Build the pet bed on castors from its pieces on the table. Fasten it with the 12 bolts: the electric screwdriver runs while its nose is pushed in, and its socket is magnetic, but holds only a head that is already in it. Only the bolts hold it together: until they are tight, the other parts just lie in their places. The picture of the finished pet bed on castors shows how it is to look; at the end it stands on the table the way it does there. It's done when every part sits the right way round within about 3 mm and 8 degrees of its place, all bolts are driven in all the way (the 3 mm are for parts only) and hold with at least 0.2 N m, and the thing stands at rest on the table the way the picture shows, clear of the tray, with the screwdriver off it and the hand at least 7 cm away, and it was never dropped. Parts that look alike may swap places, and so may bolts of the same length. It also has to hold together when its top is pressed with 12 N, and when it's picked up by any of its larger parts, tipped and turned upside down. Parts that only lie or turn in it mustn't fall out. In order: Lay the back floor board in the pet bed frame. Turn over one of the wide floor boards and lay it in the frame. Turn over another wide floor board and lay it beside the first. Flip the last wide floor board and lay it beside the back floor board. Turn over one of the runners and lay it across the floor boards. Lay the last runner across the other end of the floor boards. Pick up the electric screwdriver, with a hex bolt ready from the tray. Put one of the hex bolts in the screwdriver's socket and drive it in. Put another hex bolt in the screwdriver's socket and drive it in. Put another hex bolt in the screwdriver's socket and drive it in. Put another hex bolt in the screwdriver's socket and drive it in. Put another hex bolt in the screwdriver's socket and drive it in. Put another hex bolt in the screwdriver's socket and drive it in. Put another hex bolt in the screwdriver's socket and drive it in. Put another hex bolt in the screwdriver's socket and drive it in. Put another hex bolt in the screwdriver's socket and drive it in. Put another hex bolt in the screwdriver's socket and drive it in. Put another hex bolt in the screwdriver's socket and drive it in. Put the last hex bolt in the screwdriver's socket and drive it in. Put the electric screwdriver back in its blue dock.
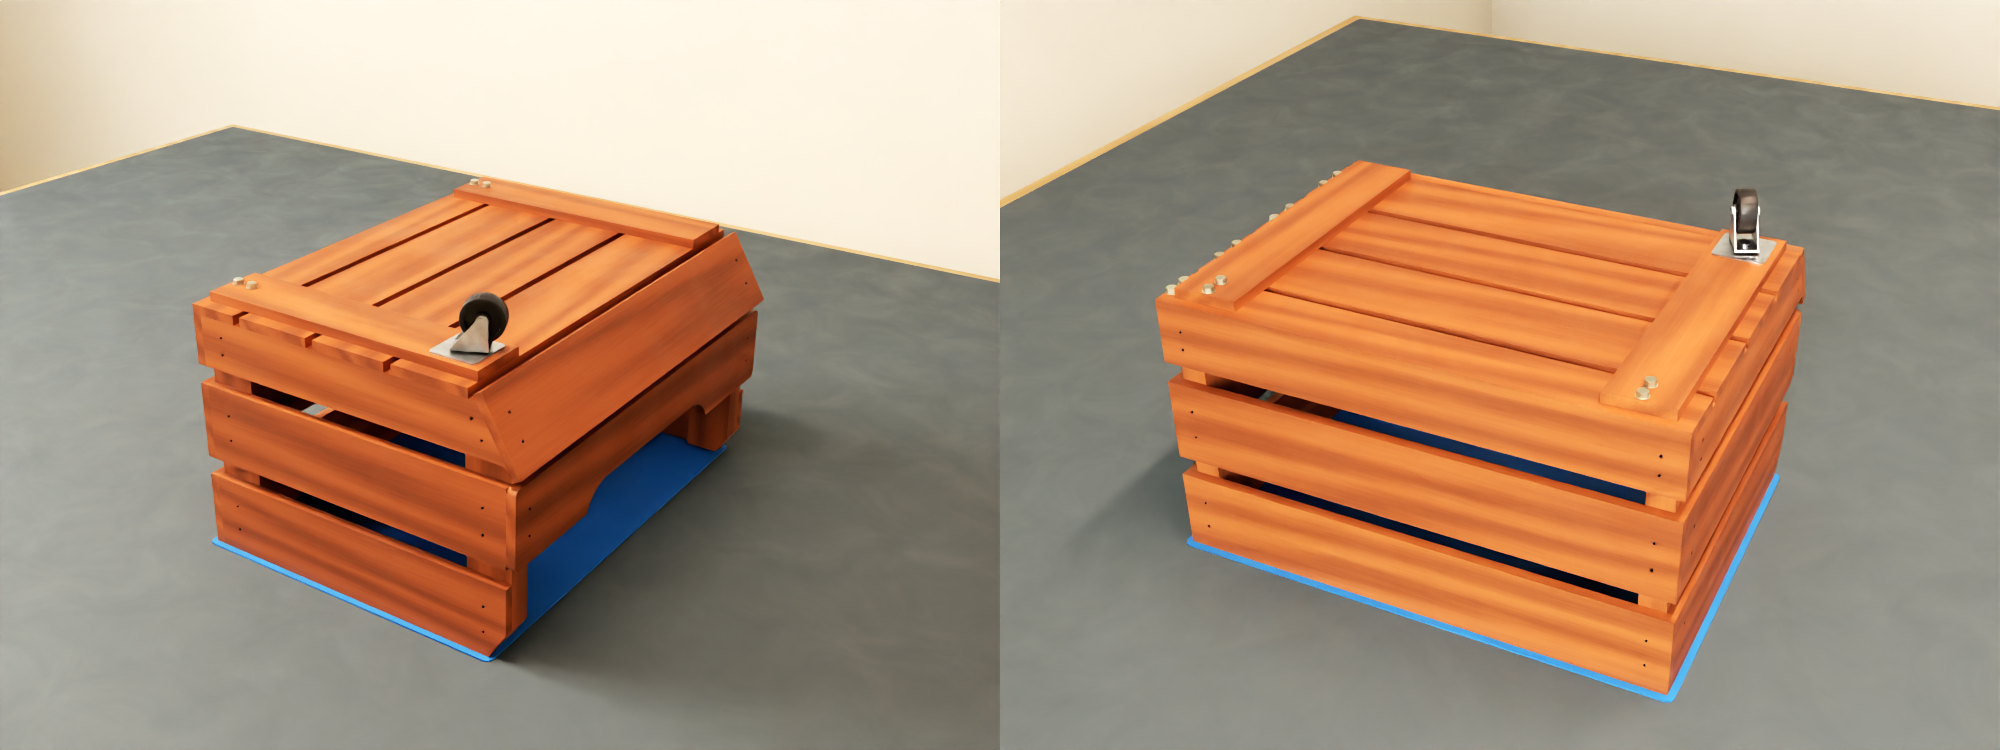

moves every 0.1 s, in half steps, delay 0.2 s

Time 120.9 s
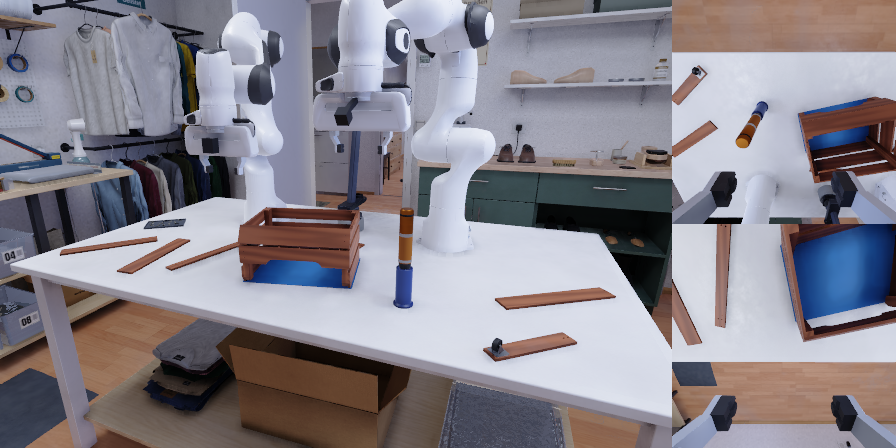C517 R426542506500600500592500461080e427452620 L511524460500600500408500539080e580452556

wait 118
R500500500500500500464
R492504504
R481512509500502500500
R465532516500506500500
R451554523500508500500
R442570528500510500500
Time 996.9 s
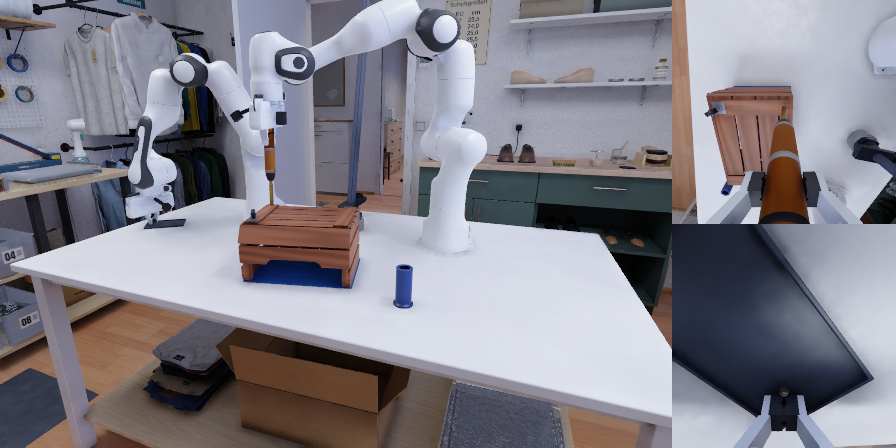C517 R312614639500600500453500412002e372470623 L449527545497600500517500599031e567453563

R513468487498500494500 L488478505
R528460468493498486500 L467474512
R549460447489494477500 L439484516
R562466432484494471500 L417502515
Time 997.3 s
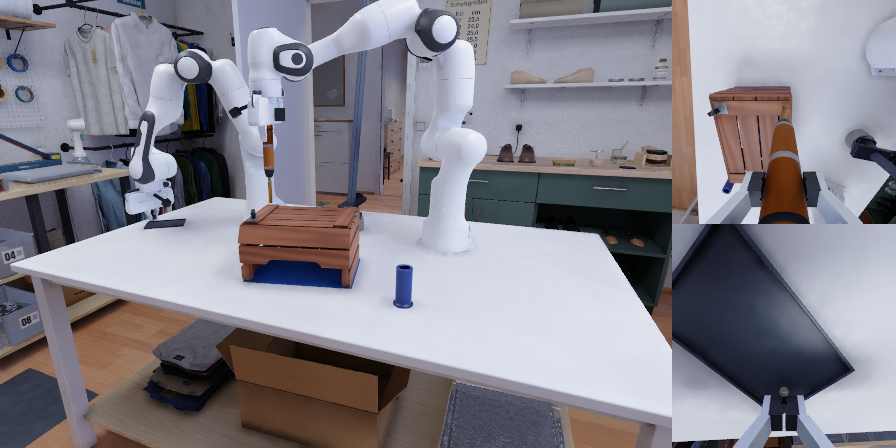C517 R315608636504600498454500411002e378465623 L446524546497600500517500599031e565454563

R570472426484494467500 L406512506
R572478424484494465500 L406522498
R571482422484492465500 L409530489
R571484422484492465500 L417540489
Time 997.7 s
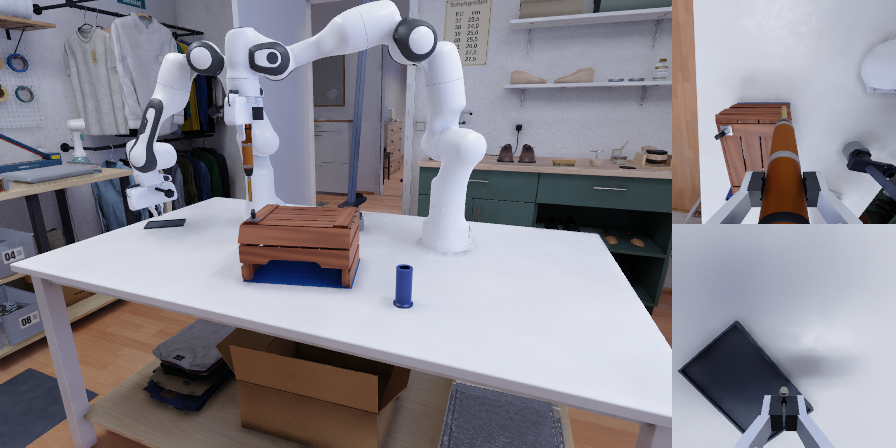C517 R329602621526596488458500409002e387460624 L427526547498600500517500599031e548462558

R571486422484494465500 L429550490
R571486422486494465500 L450550495
R571486420486494465500 L474542498
R569488422486494467500 L492524498
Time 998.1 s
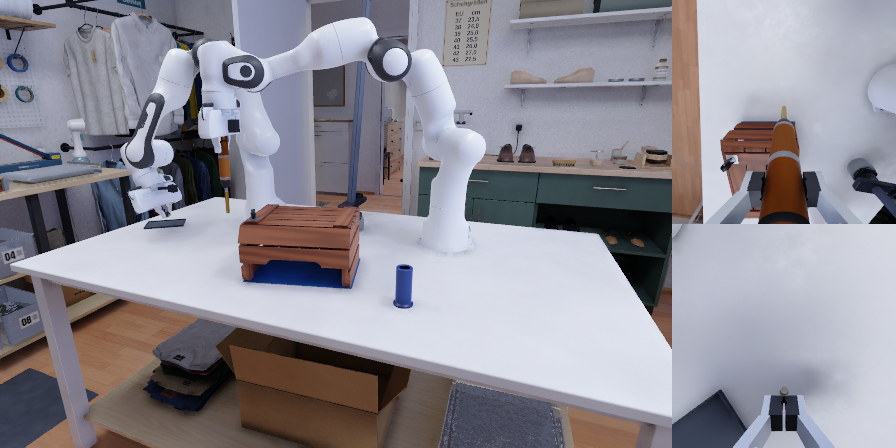C517 R344599605549585480462500407002e389459623 L413536546498600500517500599031e533474555

R572490424486494469500 L500508500500500502500
R574492425488494469500
R576492425488496469500
R576492427488496469500
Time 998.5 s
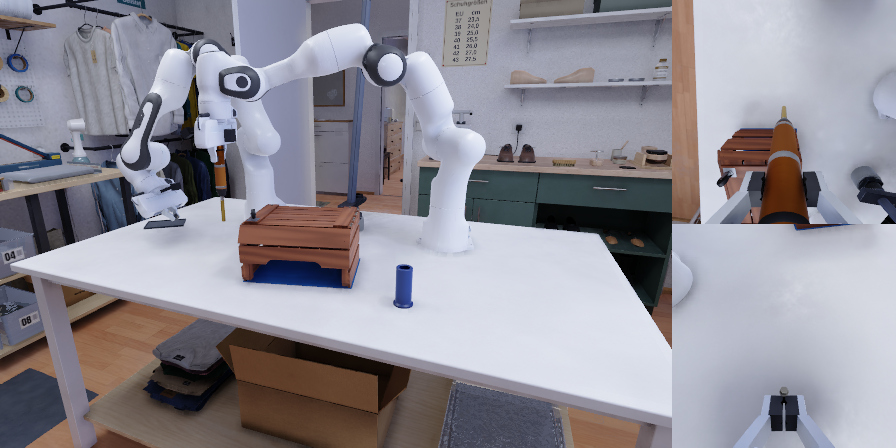C517 R359597589567570477467500406002e389461618 L411539546497600500517500599031e532474555

R576492427488496469500 L498498500
R576492429490494469500
R578492429490496471500e484518473 L500498500
R580492429490496471500
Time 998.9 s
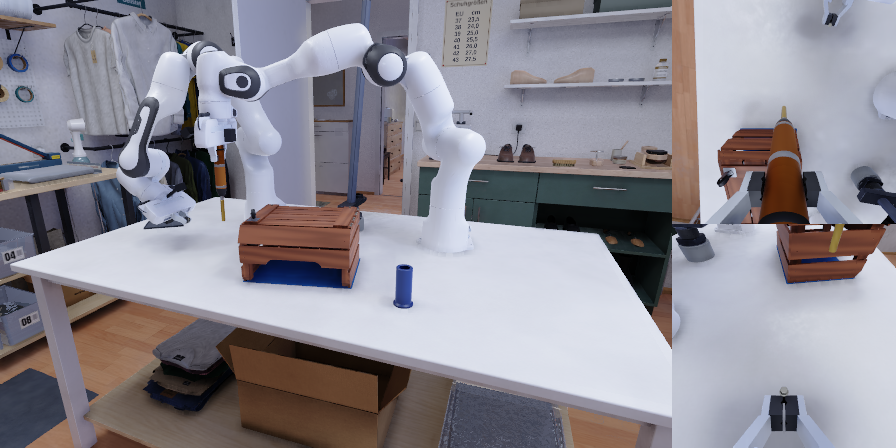C517 R375595574582552475471501404002e386464612 L411539546497600500517500599031e532475555

R580494431490496471500
R578496431492496472500
R580496431492496472500
R580496435492496472500
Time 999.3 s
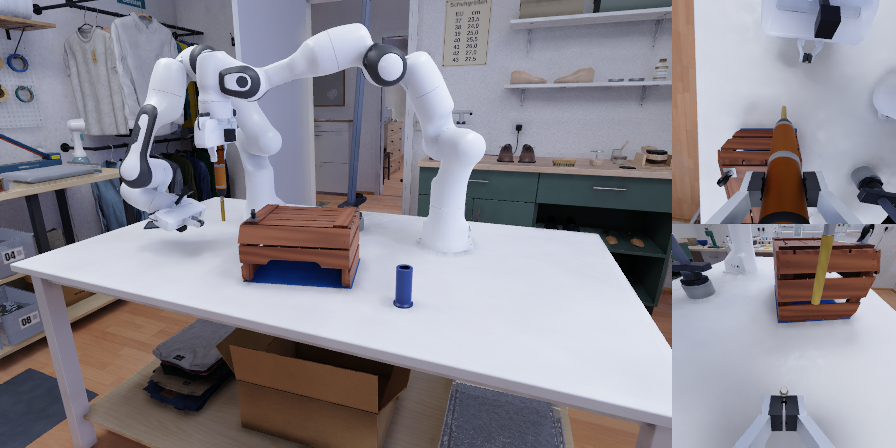C517 R392593559591533476474501403002e384468605 L411539546497600500517500599031e532474555

R580498439492498474500
R567498452495498478500
R548498469495500486500
R527498482498500492500
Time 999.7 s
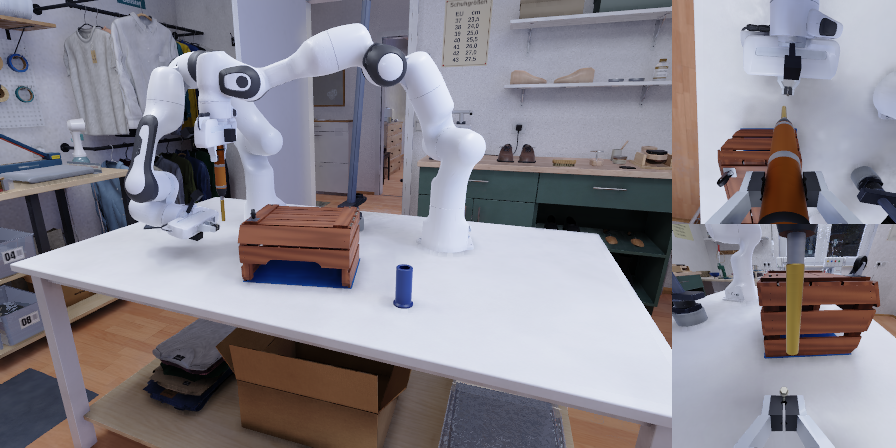C517 R408593547596515478478501402002e382474597 L411539546497600500517500599031e532474555

hold
hold
hold
hold
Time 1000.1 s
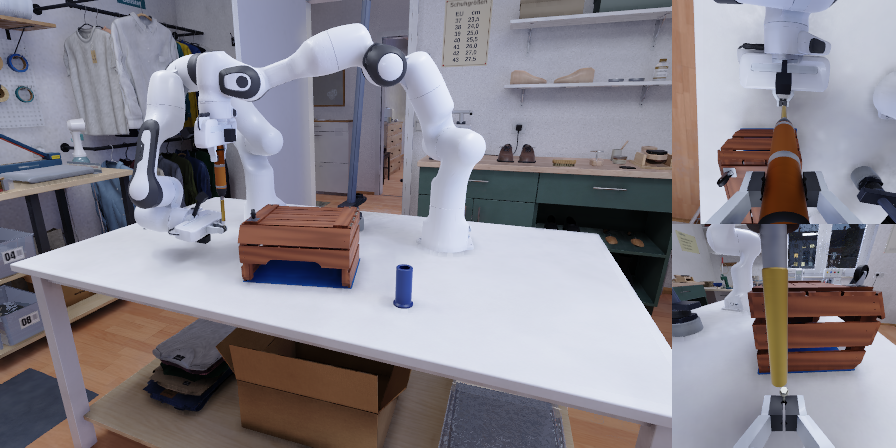C517 R411592545597511478478500402002e382475596 L411539546497600500517500599031e532474555

L500498500
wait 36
L500500500
L500502498
L500506496
L500506496
L502508498
L502508498
